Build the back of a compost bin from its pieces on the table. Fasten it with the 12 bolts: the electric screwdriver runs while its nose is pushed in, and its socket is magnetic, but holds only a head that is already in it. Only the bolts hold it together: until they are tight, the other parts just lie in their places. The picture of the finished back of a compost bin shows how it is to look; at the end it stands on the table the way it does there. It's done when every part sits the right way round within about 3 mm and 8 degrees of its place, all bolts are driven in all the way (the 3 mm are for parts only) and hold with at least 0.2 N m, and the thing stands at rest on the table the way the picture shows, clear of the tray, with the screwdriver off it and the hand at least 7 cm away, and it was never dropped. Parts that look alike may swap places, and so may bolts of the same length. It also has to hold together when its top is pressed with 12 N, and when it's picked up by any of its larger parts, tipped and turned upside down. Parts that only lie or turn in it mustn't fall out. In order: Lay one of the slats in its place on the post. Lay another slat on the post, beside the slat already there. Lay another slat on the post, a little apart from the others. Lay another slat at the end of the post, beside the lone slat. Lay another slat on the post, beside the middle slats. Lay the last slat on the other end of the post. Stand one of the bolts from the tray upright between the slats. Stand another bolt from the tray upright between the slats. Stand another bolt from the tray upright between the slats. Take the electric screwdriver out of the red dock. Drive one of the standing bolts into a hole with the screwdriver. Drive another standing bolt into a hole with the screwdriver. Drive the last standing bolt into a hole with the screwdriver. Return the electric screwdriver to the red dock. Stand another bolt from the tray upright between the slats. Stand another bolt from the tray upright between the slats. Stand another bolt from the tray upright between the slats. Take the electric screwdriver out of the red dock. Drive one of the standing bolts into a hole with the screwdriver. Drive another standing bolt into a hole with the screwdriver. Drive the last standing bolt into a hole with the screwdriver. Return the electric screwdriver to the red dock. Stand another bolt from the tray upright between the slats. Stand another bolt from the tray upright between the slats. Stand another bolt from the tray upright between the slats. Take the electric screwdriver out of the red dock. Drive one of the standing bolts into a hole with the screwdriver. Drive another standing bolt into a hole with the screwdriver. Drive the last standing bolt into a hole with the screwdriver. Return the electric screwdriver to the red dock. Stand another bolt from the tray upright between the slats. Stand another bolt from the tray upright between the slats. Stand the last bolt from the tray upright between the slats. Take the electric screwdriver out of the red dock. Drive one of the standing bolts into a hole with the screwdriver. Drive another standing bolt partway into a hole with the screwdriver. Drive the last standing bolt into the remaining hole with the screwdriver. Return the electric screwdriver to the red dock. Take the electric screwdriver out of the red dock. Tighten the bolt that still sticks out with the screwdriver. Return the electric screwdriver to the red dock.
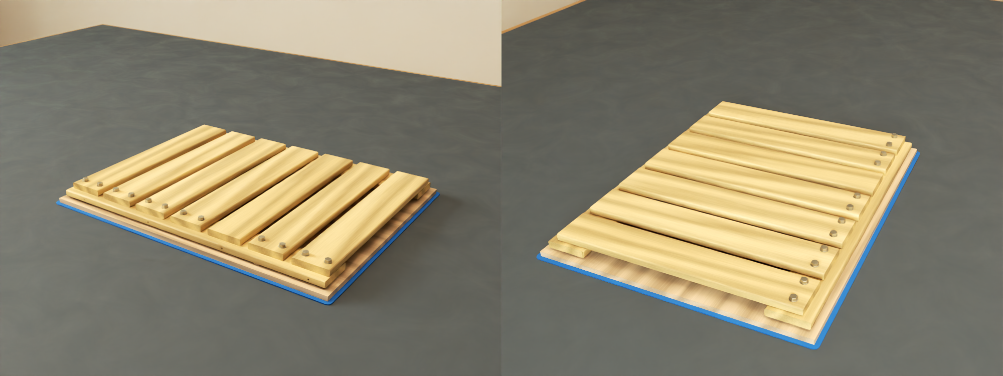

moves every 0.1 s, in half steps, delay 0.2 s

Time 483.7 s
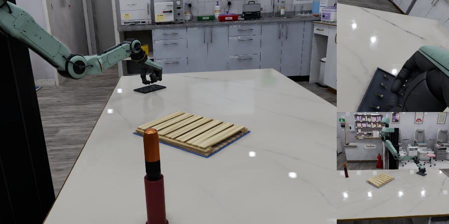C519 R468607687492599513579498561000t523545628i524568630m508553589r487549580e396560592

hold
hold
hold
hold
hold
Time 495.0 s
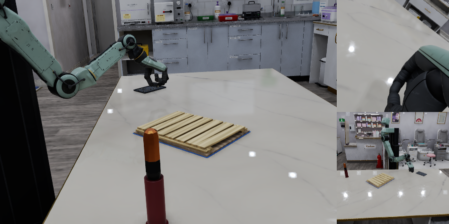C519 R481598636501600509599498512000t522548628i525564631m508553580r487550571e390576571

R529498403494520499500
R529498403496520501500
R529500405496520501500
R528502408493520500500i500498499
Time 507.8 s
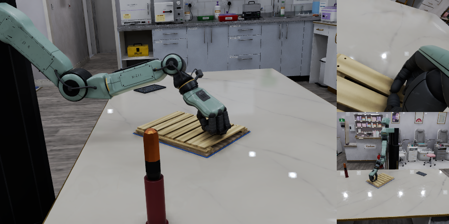C519 R532606507512599508566498425000t522545628i524569631m508553589r487548580e416565530

hold
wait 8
R500504500
R500508500e499514498
hold
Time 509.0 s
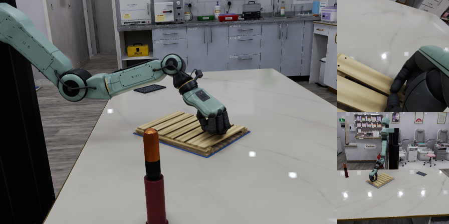C519 R532607507512599508566498425000t522545628i524569631m508553589r487548580e416565530

hold
hold
hold
hold
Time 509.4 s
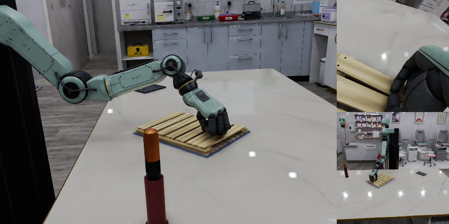C519 R532607507513599508566498425000t522545628i525568630m508553589r487548580e416567530

hold
hold
hold
hold
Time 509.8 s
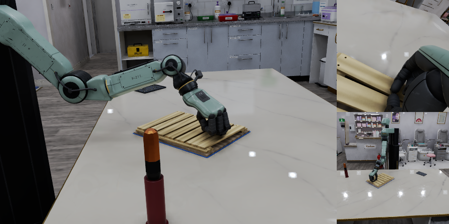C519 R532607507513599508566498425000t522545628i525568630m508553589r487548580e416567530

R500504500
R500506500
hold
hold
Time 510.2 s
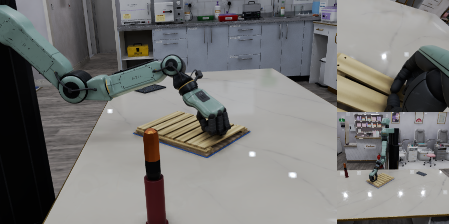C519 R532607507513599508566498425000t522545628i525568630m508553589r487548580e417567530

hold
R498504501
hold
hold
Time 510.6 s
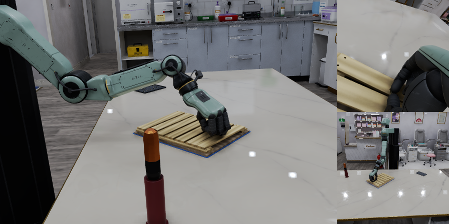C519 R532607507513599508566498425000t522545628i525568630m508553589r487548580e416567530

hold
Rt500503501i500498501
Rt500504501i500496501
Rt500504500
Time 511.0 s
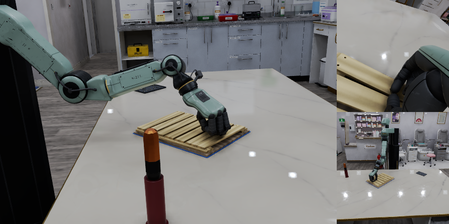C519 R531607507513599508566498425000t522545628i525568630m508553589r487548580e416567530

Rt501501499i500500501
R500508500500500500500t501504498i500498499m500500499r500500499
Ri500497499m500499496r500500496
Rt501505498
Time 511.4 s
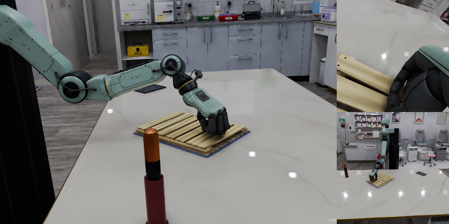C519 R532607507513599508566498425000t522546629i525565630m508553589r487548580e416567530

Rm500500496r500500496
R499504498m500500496r500500497
R499502498r500501497
R499496498m499500496
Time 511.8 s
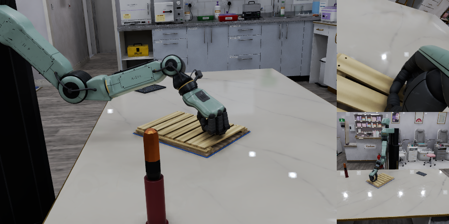C519 R532607507513599508566498425000t522547629i525564630m509553585r487548575e416567530

R500490500r500501498
R501486502r500501498
R501488502m500500499
R500494500
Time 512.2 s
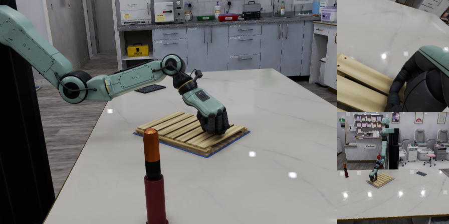C519 R531606507513599508566498425000t522548629i525564631m508553581r487549572e417567530

hold
hold
hold
R500498500
hold
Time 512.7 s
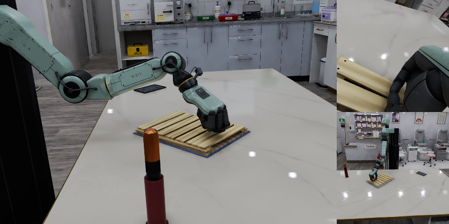C519 R532605507513599508566498425000t522548629i525564631m508553580r487550571e417567530

hold
R498496497498500501500
R494490495495500506500
R487486490488500514500
R483490485481500522500
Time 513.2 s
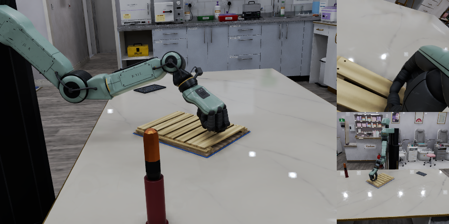C519 R531604506512599507566498425000t522548629i525564631m508553580r487550571e417566530

R482492483480500523500
R483492485483500521500
R487494490487502515500
Rt500503499
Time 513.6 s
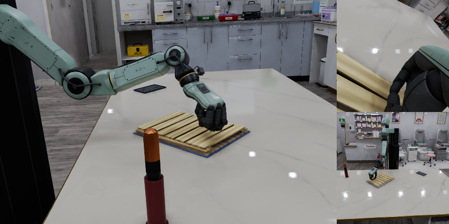C519 R527602503497600495566498425000t522548629i525564631m508553580r487550571e421563532

hold
hold
Ri501497498
hold
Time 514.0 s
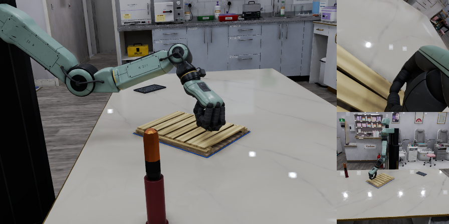C519 R526601502492599490566498425000t522548629i525564631m508553580r487550571e422562533

hold
hold
hold
hold
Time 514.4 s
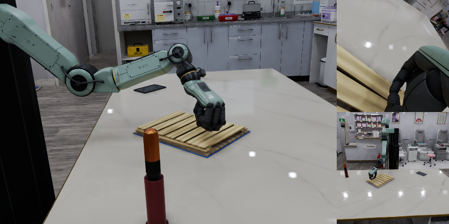C519 R526601502492599490566498425000t522548629i525564631m508553580r487550571e422562533

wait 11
R496500495
R490500490t501503498
R489500488
R489500488500498500500
R492500493
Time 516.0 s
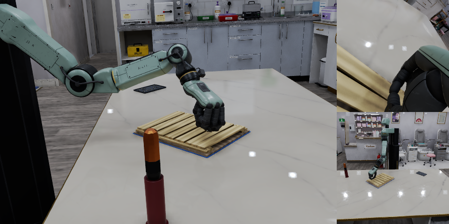C519 R524601500492599490566498425000t522548629i525564630m508553580r487550571e421563532

R498500497
hold
hold
hold
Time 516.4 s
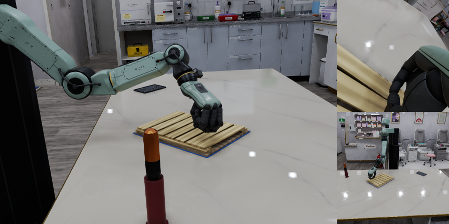C519 R523602499492599490566498425000t522548629i525564630m508553580r487550571e420564531

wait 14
R501502502
R509508508
R517512515
R520516520
R519518521
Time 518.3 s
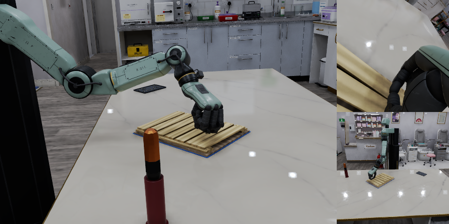C519 R525603500492599490566498425000t522548629i525564630m508553580r487550571e421563532

R512514513
R505508504
hold
R500500500
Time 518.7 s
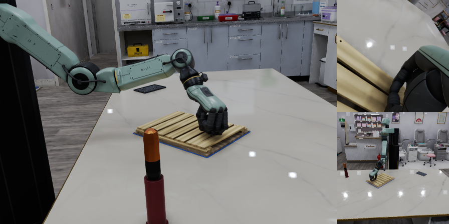C519 R528606503492599490566498425000t522548629i525564630m508553580r487550571e423561533

hold
hold
R500500500t501504499
hold
R500500500
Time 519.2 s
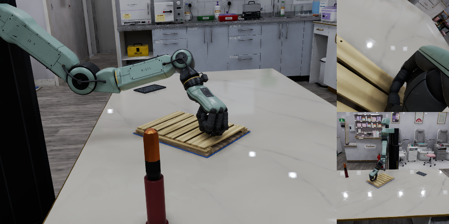C519 R528606504492599490566498425000t522548629i525564630m508553580r487550571e423561533

hold
hold
Rt500503498
hold
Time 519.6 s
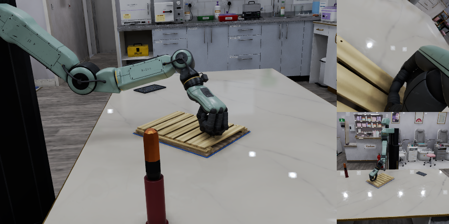C519 R528606504492599490566498425000t523550629i526563630m508553580r487550571e423561533

hold
R500500500
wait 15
R502500499
hold
R500498497
hold
hold
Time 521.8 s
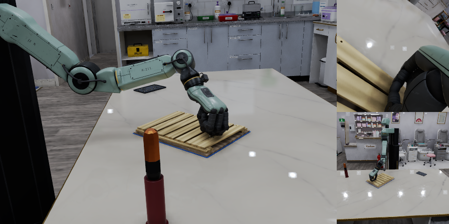C519 R528607503492599490566498425000t522550629i526563630m508553580r487550571e424560533

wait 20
Rt500501499i500499500m500500501r500500501
Rt500499499i499501500m500500504r500499504
Rt500496500i499504501m500500507r500499507
Rt500495500i499505501m500500504r500499507
Rm500500503r500499505
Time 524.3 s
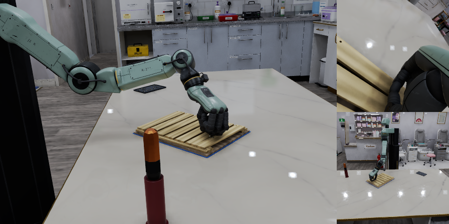C519 R528606503492599490566498425000t522549628i525564630m508553584r487549575e424560533

Rm500500503
hold
hold
R500496500m500500501
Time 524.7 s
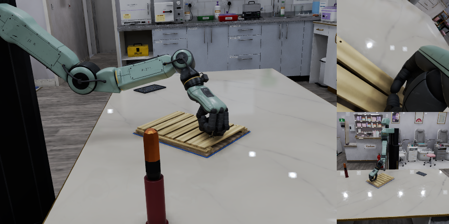C519 R528606503492599490566498425000t522545628i524568631m508552588r487548580e424560533

R497488500m500500501
R492482493
R482480483
R477484480
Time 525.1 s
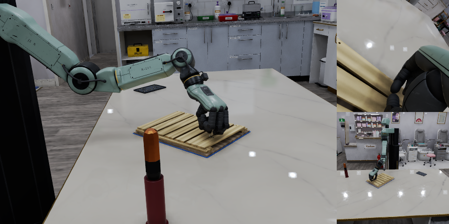C519 R528604503492599490566498425000t522545628i524568631m508552589r487548580e423561533

R478488481
R486492488
R494496495
hold
